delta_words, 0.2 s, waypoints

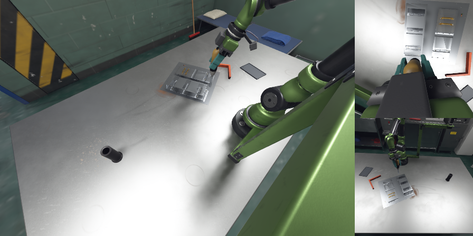R 164 329 499, -34 94 6, 14 -1 99, 37. Camera 531, 0 85 52, 100 0 0

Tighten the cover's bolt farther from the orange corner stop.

R left 9 up 29 near 8 tipnear 1 cw 15 tipright 5 close 10
